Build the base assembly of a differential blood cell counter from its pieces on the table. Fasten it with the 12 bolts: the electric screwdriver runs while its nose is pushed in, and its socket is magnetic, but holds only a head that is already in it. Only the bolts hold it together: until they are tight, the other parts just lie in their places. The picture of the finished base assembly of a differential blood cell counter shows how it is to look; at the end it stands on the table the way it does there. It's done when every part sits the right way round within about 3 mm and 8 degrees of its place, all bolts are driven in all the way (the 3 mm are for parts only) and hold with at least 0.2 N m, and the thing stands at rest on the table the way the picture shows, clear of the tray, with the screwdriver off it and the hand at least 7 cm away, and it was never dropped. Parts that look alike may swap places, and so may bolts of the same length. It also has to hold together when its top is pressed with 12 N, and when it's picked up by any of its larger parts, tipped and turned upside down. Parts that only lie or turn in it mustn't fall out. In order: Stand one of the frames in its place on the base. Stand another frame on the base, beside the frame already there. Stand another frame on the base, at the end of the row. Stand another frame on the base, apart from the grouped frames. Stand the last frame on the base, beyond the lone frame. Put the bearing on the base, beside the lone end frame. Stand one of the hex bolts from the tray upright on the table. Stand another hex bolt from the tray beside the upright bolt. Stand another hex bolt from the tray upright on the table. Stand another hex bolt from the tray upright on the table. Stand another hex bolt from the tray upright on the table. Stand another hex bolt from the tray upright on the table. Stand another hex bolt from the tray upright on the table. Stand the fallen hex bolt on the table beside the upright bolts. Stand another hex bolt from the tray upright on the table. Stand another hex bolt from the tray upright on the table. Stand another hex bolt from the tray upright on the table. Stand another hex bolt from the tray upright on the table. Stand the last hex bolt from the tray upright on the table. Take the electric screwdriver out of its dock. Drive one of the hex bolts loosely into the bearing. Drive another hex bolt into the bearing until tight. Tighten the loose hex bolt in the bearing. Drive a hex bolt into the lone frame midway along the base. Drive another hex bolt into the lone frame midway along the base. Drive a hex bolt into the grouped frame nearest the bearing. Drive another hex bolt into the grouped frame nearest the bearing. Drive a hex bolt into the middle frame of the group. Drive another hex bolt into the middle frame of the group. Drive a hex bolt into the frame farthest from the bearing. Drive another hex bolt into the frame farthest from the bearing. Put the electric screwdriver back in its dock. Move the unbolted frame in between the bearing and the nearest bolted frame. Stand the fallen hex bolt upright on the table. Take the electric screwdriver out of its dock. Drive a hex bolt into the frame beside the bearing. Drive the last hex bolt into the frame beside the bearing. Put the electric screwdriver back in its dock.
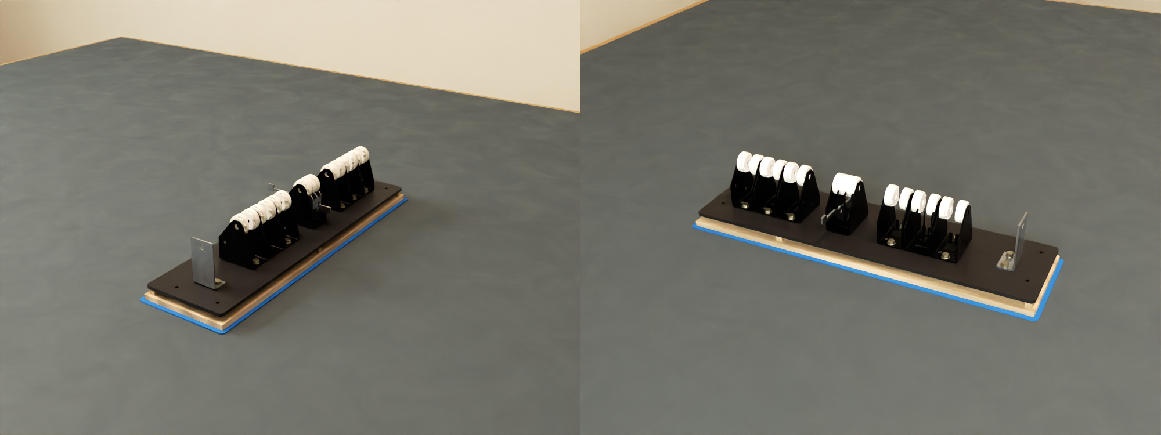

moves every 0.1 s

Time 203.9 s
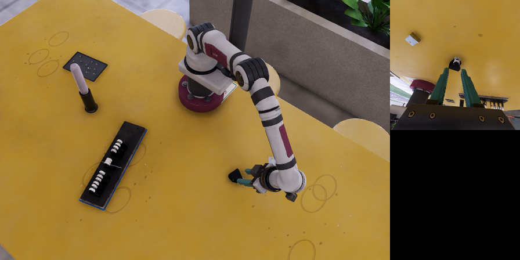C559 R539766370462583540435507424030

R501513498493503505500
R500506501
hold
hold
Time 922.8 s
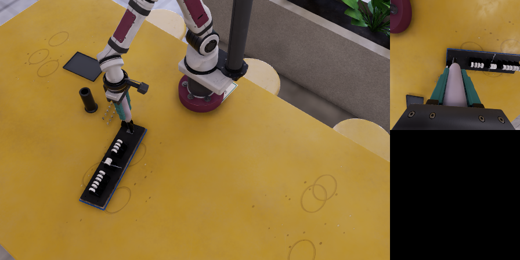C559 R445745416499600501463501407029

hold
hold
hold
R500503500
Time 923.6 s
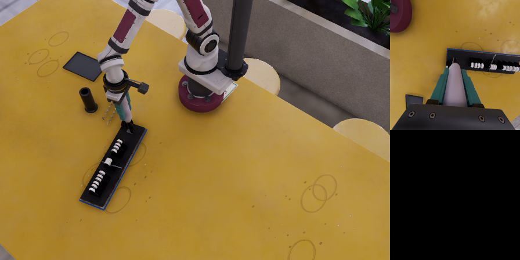C559 R445745416499600501464501407029

hold
hold
hold
hold
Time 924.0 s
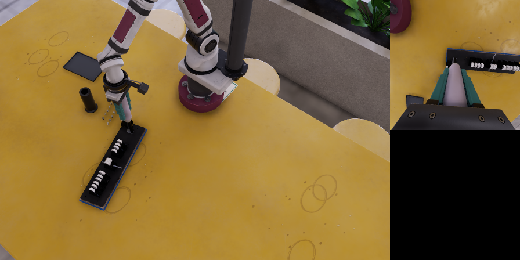C559 R445745416499600501463501407029

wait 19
R500502500
R500499500
R500496500
R500491499
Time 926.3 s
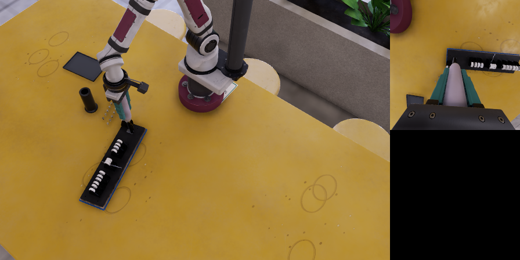C559 R445744416499600501463501407029

R499485499
R499476499
R499473500
R494478501
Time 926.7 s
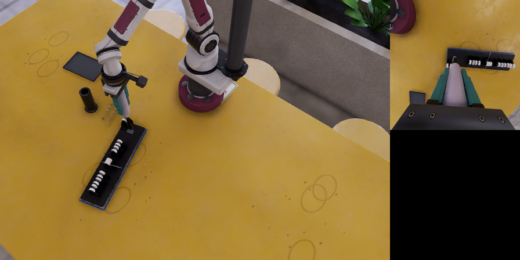C559 R445736416499600501463501407029

R490488502
R491505502
R495518502500500500500
R498522502
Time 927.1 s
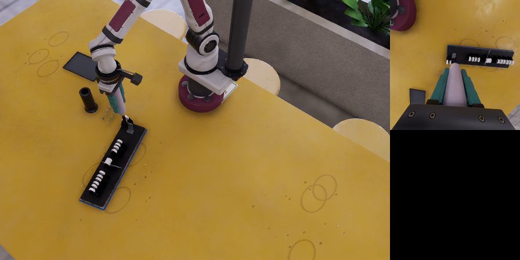C559 R442736417500600501463501407029

R499517502
R500510501
R500505501
hold
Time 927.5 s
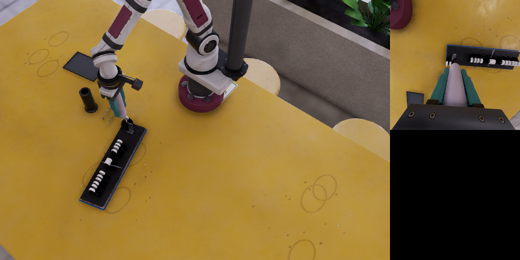C559 R441742417499600501463500407029

hold
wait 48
R501499501
hold
hold
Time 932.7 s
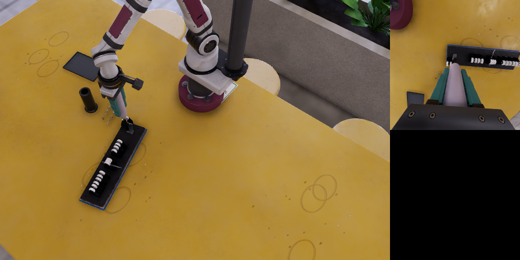C559 R442742418499600501463500407029

hold
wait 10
R500500500
R500502500
R500503500
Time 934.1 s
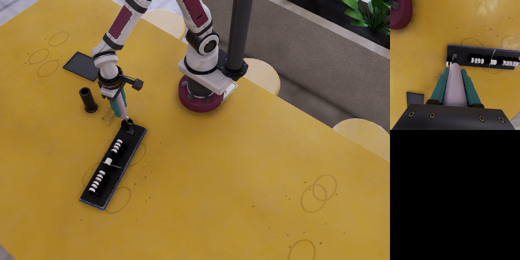C559 R442743418499600501463500407029

R500503500
R500504500
R500504500
hold
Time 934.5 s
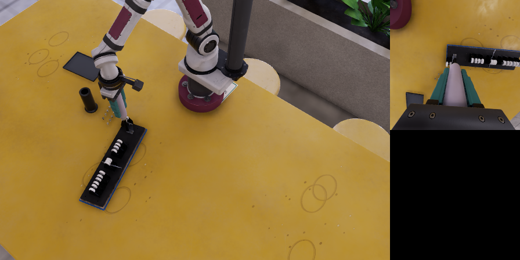C559 R441743417499600500463500407029

hold
R501503501
hold
hold
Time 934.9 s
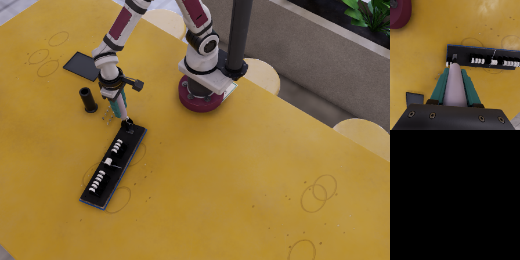C559 R442744418499600501463500407029

R500502500
R500503500
hold
hold
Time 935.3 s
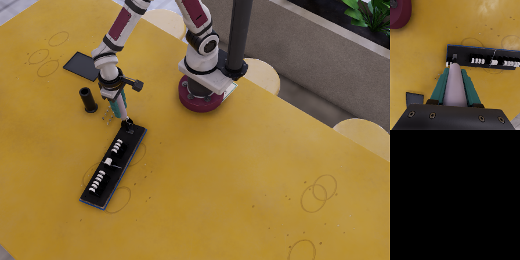C559 R442744418499600501463500407029

R500503500
hold
hold
hold
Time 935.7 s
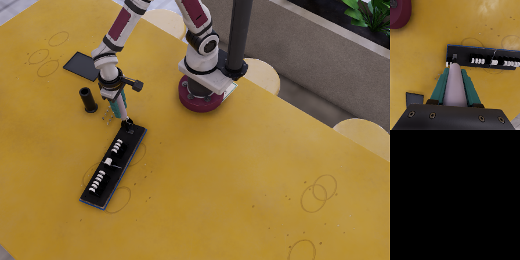C559 R442744418499600501463500407029

R501503500
hold
hold
R500503500
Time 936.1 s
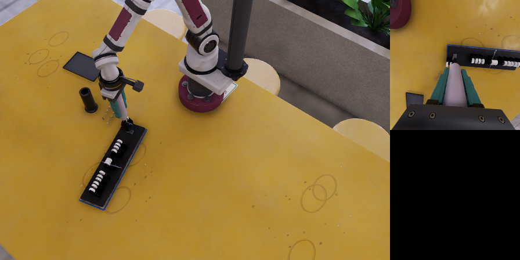C559 R442744418499600501463500407029

hold
hold
hold
hold
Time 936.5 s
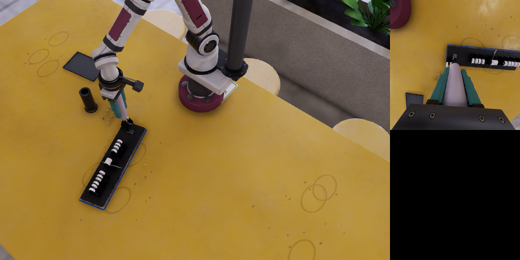C559 R442744418499600501463500407029

hold
hold
R500503500
hold
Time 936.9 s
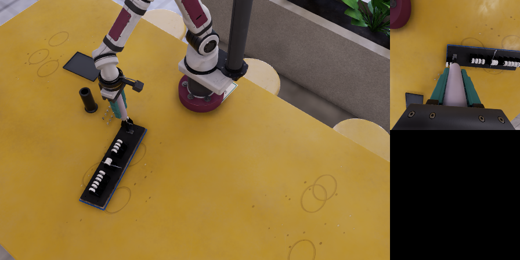C559 R442744418499600501463501407029

hold
R501503500
hold
hold
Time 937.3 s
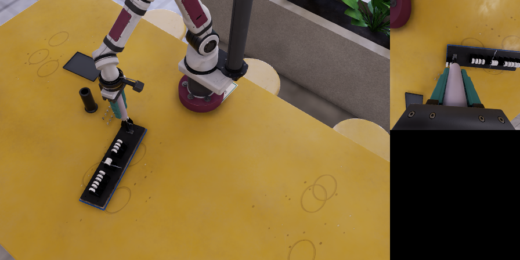C559 R442745418499600501463500407029

R500503500
hold
hold
hold
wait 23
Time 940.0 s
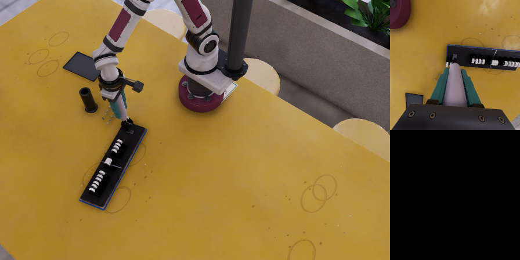C559 R442745418499600501463500407029

hold
hold
hold
hold
hold
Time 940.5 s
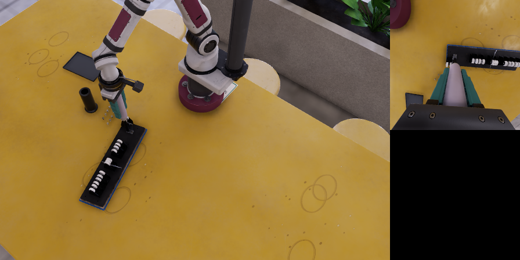C559 R442745418499600501463501407029

hold
hold
hold
hold
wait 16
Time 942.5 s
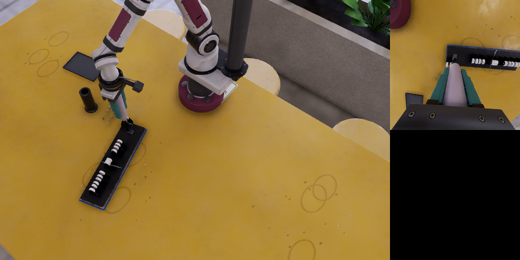C559 R442745418499600501463501407029

hold
R500502500
R500499500
R500495500
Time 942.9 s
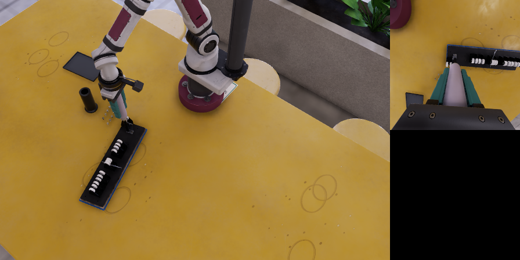C559 R442744418499600501463501407029

R501491500
R501485500
R500477500
R498472501
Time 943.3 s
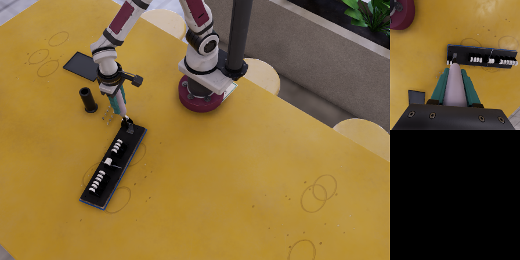C559 R442737418499600501463500407029

R492467506500501500500
R485468513500502500500
R477476524500503501500
R472488534501504501500
